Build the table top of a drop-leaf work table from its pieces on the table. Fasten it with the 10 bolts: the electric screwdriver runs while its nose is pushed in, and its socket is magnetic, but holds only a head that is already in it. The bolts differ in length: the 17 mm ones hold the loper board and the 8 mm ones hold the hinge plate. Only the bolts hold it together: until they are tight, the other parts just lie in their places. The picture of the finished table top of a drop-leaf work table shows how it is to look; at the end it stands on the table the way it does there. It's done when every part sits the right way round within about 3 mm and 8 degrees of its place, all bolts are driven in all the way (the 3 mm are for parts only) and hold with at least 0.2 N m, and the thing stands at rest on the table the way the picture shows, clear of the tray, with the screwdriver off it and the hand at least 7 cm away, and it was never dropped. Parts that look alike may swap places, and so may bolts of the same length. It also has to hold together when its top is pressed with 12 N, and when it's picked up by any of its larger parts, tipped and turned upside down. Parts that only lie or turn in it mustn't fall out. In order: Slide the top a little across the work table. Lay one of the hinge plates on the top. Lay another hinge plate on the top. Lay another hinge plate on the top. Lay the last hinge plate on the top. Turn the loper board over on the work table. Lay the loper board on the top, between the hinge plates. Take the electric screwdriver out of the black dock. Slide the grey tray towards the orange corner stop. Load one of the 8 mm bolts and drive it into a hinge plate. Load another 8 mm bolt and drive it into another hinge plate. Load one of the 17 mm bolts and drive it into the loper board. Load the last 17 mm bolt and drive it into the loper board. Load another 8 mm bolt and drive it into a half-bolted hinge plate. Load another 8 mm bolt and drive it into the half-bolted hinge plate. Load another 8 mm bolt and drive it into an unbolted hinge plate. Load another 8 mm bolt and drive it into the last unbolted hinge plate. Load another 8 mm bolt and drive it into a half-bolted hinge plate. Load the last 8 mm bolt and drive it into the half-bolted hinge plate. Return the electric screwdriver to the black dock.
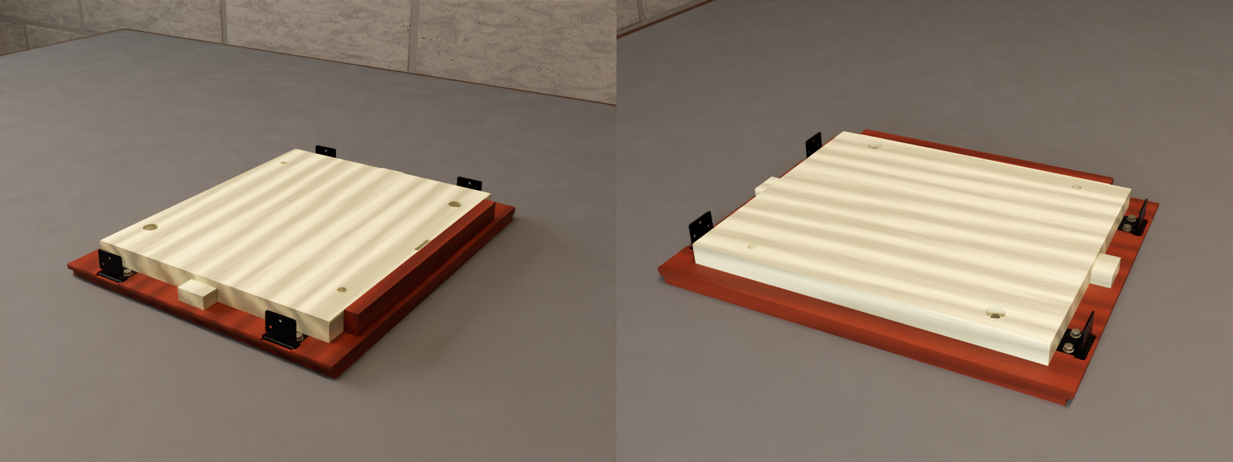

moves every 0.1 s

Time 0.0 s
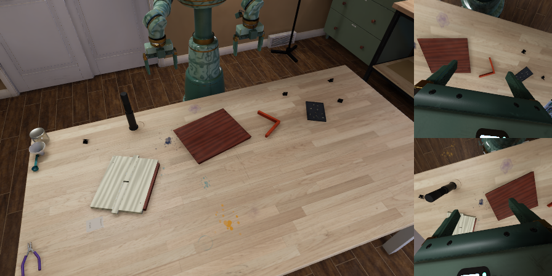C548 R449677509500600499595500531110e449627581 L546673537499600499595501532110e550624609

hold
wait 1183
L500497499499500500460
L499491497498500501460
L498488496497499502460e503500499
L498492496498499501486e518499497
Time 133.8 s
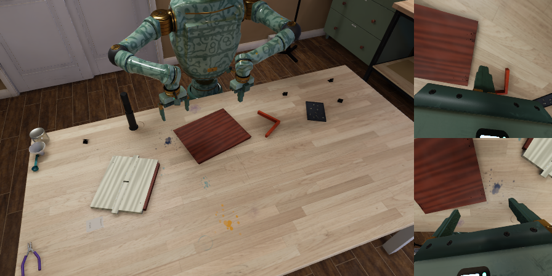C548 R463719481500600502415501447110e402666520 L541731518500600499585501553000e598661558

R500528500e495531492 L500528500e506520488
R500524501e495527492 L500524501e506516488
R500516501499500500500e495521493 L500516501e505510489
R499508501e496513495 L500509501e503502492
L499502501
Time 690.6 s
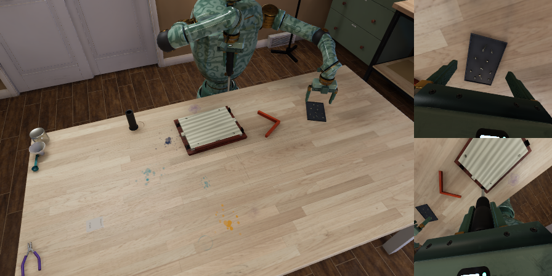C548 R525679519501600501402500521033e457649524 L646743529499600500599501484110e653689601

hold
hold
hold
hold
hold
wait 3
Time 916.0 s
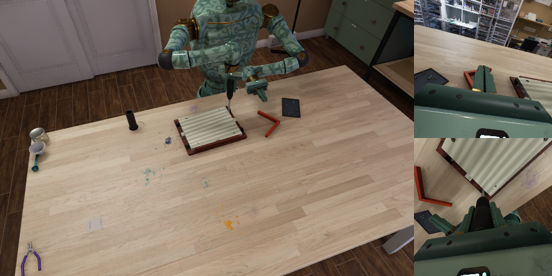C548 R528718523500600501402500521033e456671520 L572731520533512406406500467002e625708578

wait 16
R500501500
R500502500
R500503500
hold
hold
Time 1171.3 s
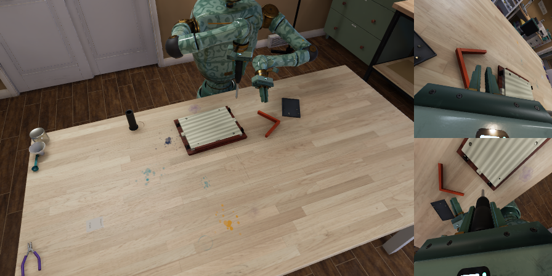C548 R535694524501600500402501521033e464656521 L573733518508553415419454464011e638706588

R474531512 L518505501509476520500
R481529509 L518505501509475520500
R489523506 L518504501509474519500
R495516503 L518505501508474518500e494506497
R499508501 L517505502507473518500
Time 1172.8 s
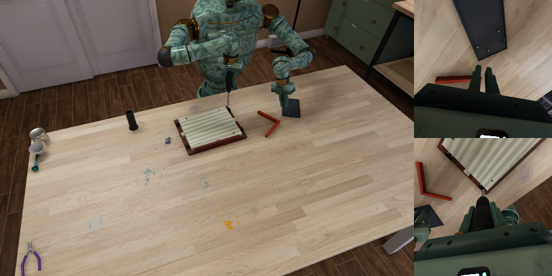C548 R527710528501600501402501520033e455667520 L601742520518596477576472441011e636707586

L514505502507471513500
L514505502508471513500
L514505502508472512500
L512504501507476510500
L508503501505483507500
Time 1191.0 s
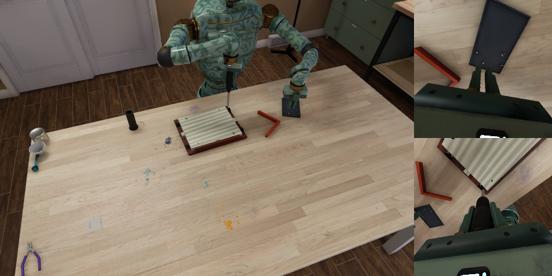C548 R527710528501600501402501520033e455667520 L609746522499600500600501494011e639702586

hold
hold
hold
hold
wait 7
L500500501
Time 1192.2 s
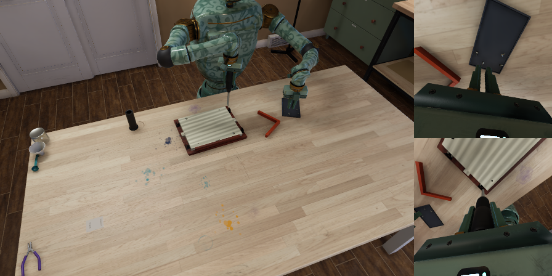C548 R527710528501600501402501520033e455667520 L609746522499600500600501494011e639702586

R499501500 L500503501500499500500
R499504500 L500507501
R499508500 L500513500500498500500
R499510500 L500517500499497500500e495514504
R500509500 L500517500499497500500
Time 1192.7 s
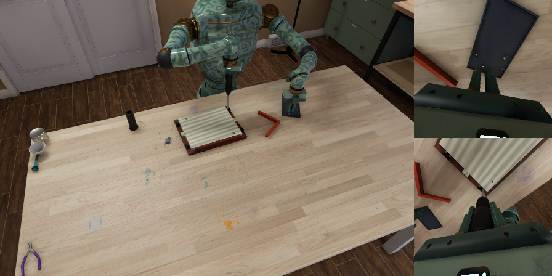C548 R526714527501600501402501520033e454669520 L609752522499600499600501497011e637706587

R500507500 L499514501
R500504500 L499509501
R500502500 L500506500
R500501501 L500503500
R500501501 L500502501
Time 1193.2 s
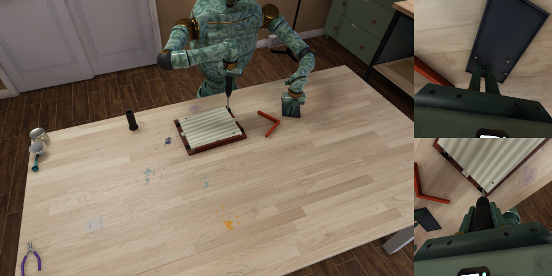C548 R526717527501600501402501520033e454671520 L609756521499600499600501498011e636709588

R500500500 L500501501
L500501501
hold
R500499502 L500500500500500500489
R499499502
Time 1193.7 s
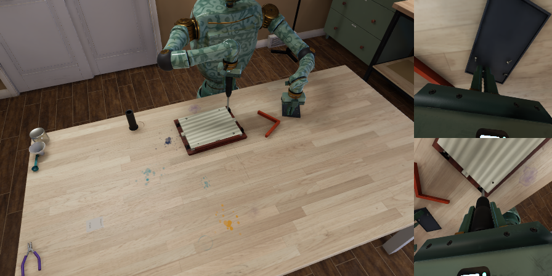C548 R526717527501600500402501520033e454671520 L609757521499600499600501498006e636709588

hold
R499499500 L500500501
R500500500
hold
R500500501
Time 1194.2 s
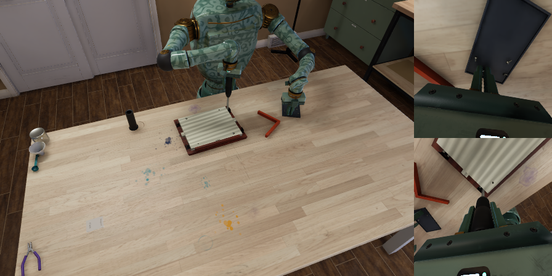C548 R526717527501600501402501520033e454672520 L609757522499600499600501498006e636709588

hold
hold
R500499500
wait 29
R500500501
R500502501
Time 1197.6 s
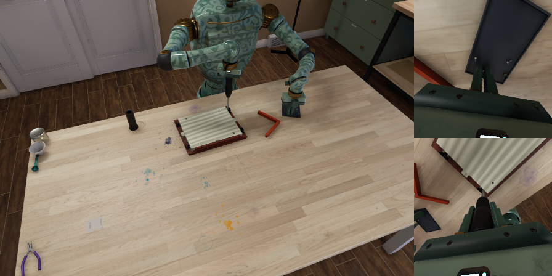C548 R526718527501600500402501520033e454672520 L609757522499600499600501498006e636709588

R500504501
R500504500
hold
R500503501
hold
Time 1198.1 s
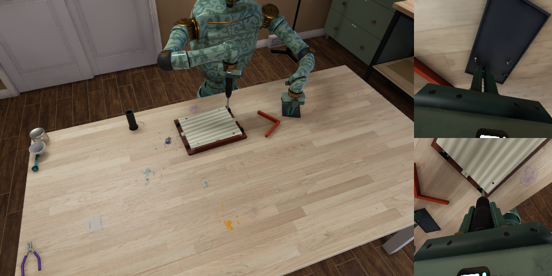C548 R526718527501600500402501520033e454672520 L609757522499600499600501498006e636709588

hold
hold
R499503500
hold
hold
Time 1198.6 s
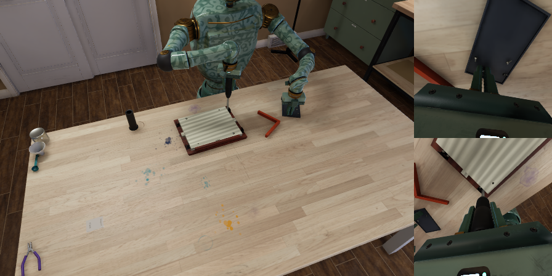C548 R526718527501600500402501520033e454672520 L609757522499600499600501498006e636709588

R500503501
hold
hold
hold
hold
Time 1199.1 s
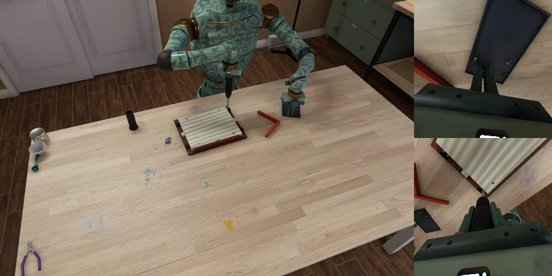C548 R526719527501600500402501520033e454672520 L609757522499600499600501498006e636709588

hold
hold
R500503501
hold
hold
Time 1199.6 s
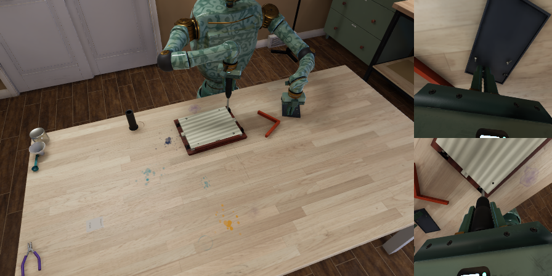C548 R526719527501600500402501520033e454672520 L609757522499600499600501498006e636709588

R500503500
hold
hold
R500503501
hold
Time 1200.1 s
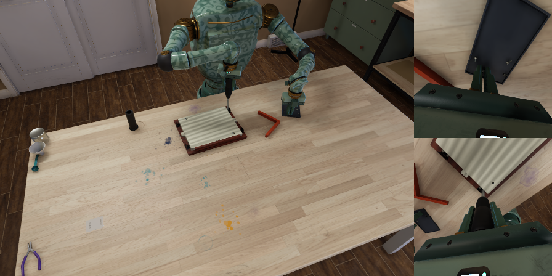C548 R526719527500600500402500520033e454672520 L609757522499600499600501498006e636709588

L500499502
L501499505
R499503501 L502499508
L502499508
L501499507500500500514
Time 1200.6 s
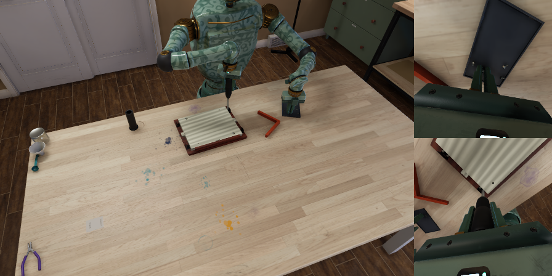C548 R526719527501600500402501520033e454673520 L610757525499600499600501498008e638709590

R500503500 L500500504500500500504
L500500501
R500504501
hold
hold
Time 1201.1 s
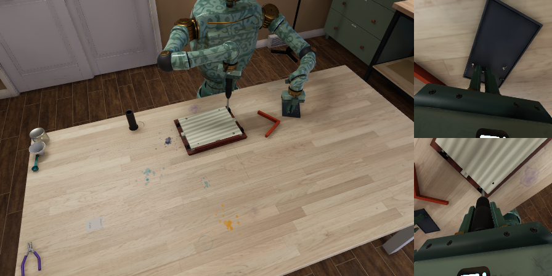C548 R526719527501600500402501520033e454673520 L610757525499600499600501498010e639709591

hold
L500500499
L500500497
L500499494
L500499493
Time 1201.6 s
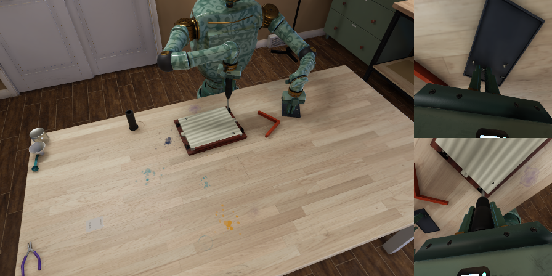C548 R526719527501600500402501520033e454673520 L610757523499600499600501498010e638709590

L500499494
L500499495
hold
hold
hold
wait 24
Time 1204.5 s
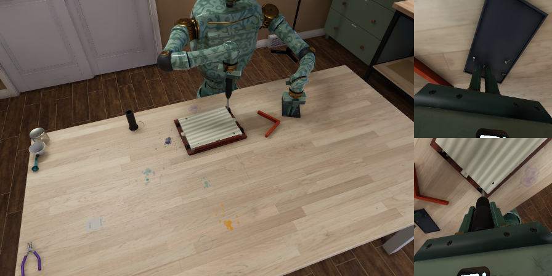C548 R526719527501600500402501520033e454673520 L610757522499600499600501498010e637709588

hold
hold
hold
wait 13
R500501501
R500499500 L500500499500500500497
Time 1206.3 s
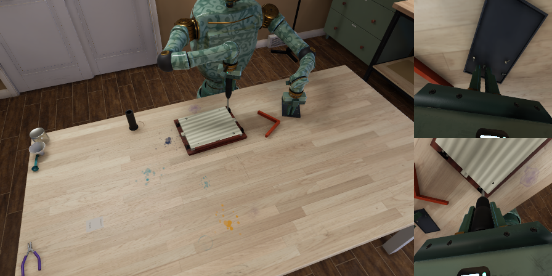C548 R526719527501600500402501520033e454672520 L610757522499600499600501498010e637709588

R500494500 L499500499500500500504
R500488501
R500481501 L500499501
R499476501 L500499503
R499479501 L500500504
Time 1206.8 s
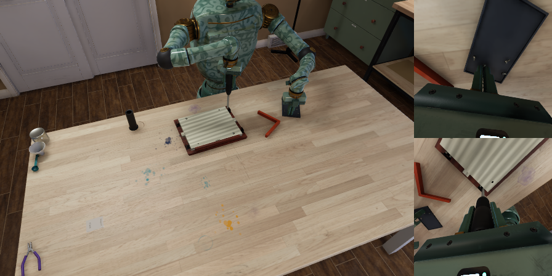C548 R526712527501600501402501520033e454668520 L610757522499600499600501498004e637709588

R500486501
R500492500 L500501501
L500501500
L499501500
hold
hold
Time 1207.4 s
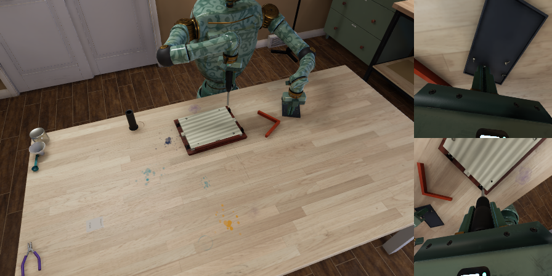C548 R526708527501600501402501520033e455666521 L610757522499600499600501498004e637709589

L500501500500500500495
hold
L500500500
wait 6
L500500501
hold
hold
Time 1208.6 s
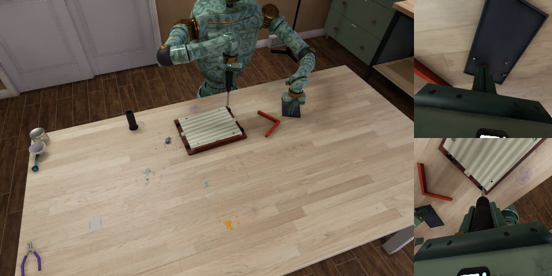C548 R526709527501600501402501520033e455666521 L610757522499600499600501498002e637709589

hold
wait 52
L500496500
L499492500500499501500
L496486500500497504500
L491484500501493507500
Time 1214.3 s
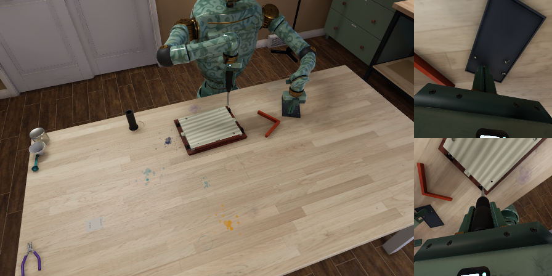C548 R526709527501600501402501520033e455666521 L609754522497600499600503500002e637708588

L484485499502487513500
L477488499503482518500
L474490499504480521500
L472490499506479522500
L472490498507478522500e498510504
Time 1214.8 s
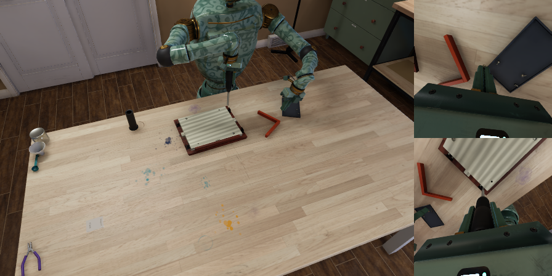C548 R526709527501600501402501520033e455666521 L597748521466594500589532532002e638707588

L473489498508478522500
L473489499509478522500
L474489498511478521500
L474490498512479521500
L475489497513479521500
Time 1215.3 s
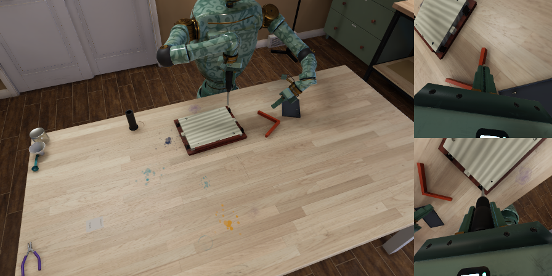C548 R526708527501600501402501520033e455666521 L583743520433574495551550570002e637712591

L475489497514480520500
L475488498515480520500
L476488497515481520500
L477489497516481520500
L477489497517481520500
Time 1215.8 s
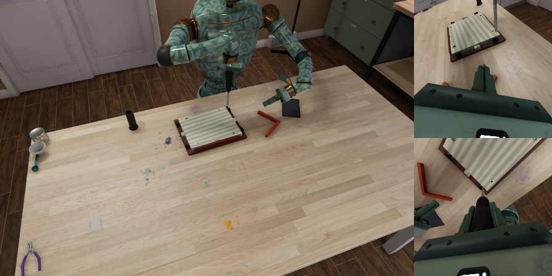C548 R526709527501600501402501520033e455666521 L569737518414548484503536593002e635719595

L478489497518482520500
L479489497517483519500e492517511
L482491497515485516500
L487494498512489512500
L493496499507494508500
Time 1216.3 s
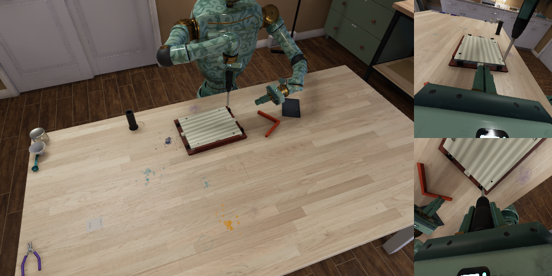C548 R526709527501600501402501520033e455666521 L559732516409528470469503595002e632726600

hold
hold
L500499501500500500500
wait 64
R500498501
R502494500
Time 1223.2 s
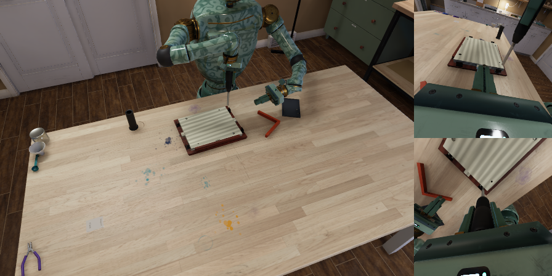C548 R526708527501600501402501520033e455666521 L558731516409525468467500594002e632727601

R506488499500498500500
R514478497500496500500
R521470494500494500500
R526464491500493500500
R527463491499492500500
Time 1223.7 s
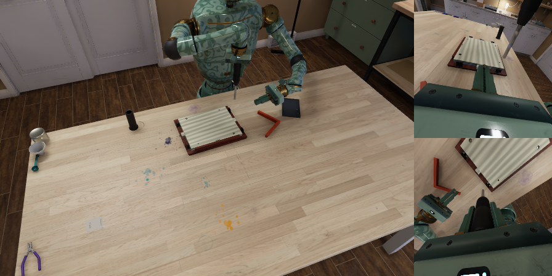C548 R536695523500600501401500511033e464657521 L558731516409525468467500594002e632727601

R528462491499492499500
R529463491499492499500
R530470490500492500500
R532480489499492500500
R533493489499493499500
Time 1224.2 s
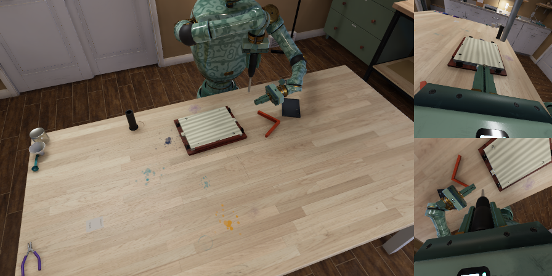C548 R553680518500600501400500496033e481644526 L558731516409525468467500594002e632727601

R528503490499495499500
R518507493500497499500
R509506497
hold
R500500501
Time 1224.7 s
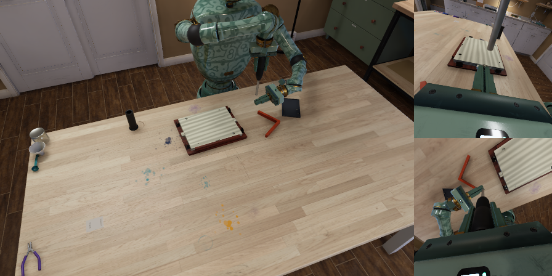C548 R560683515501600501400501492033e490645527 L558731516409525468467500594002e632727601

hold
hold
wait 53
R499501501
R499505501
R499509500
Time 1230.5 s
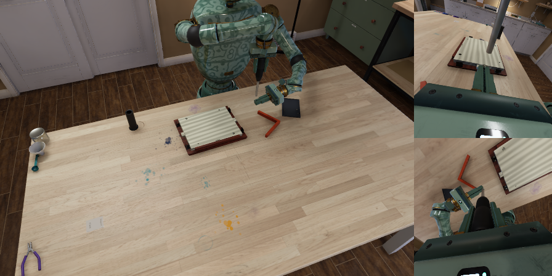C548 R560685515501600501400501492033e489646527 L558731516409525468467500594002e632727601

R499513500
R499514501
R500511501
R500507501
R500504501
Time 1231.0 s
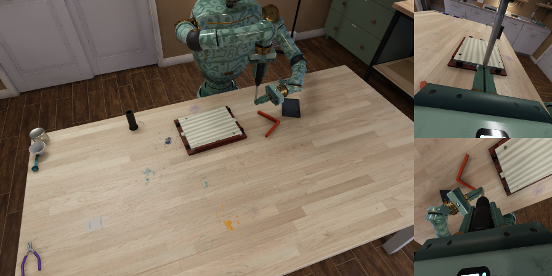C548 R560691515501600501400501492033e488650525 L558731516409525468467500594002e632727601

R499502500
R499501500
hold
R500499500
R501499501499499501500
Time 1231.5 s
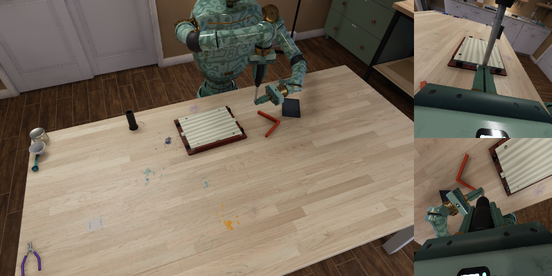C548 R560692515501600501400501492033e488651525 L558731516409525468467500594002e632727601

hold
R500499502499497500500
R498499501500493500500
R498499500500498500500
R499499500500510500500
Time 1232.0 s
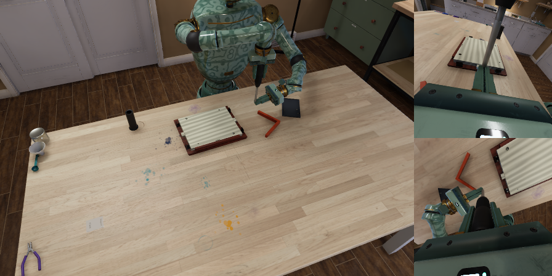C548 R559692515501600501401501489033e488651525 L558731516409525468467500594001e632727601

R500499501500512501500
R500499501499501501500
R500498501499495500500
R499498501500496500500
hold
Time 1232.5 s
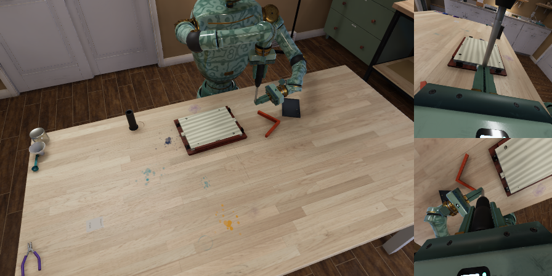C548 R560692515501600501400501492033e488651525 L558731516409525468467500594002e632727601

R499498501
hold
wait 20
L500499500500500500514
L500499500500500500509
L499499501
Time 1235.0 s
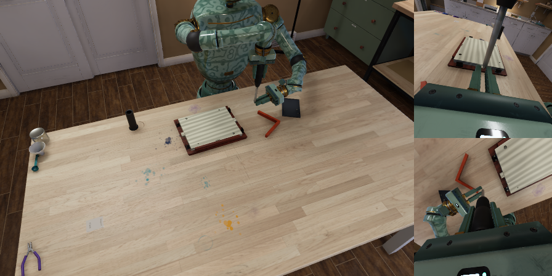C548 R559692515500600501400500492033e488651525 L558731516409525468467500594011e632727601

hold
hold
hold
hold
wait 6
R500498500
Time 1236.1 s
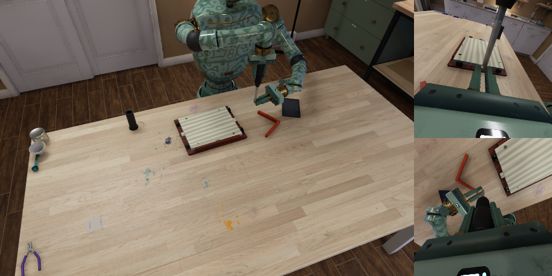C548 R559692515500600501400500492033e488651525 L558731516409525468467500594011e632727601

hold
hold
hold
hold
hold
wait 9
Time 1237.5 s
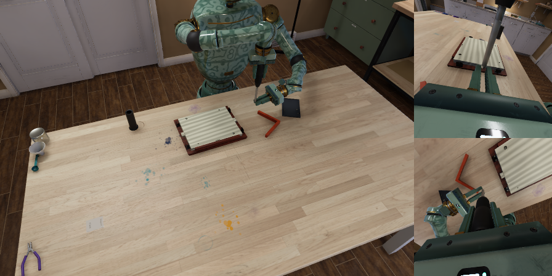C548 R560692515500600501400500492033e488650525 L558731516409525468467500594011e632727601

hold
hold
hold
hold
hold
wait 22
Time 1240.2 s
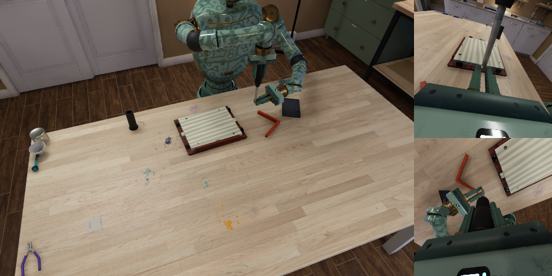C548 R560692515500600501400500492033e488650525 L558731516409525468467500594011e632727601

hold
hold
hold
hold
hold
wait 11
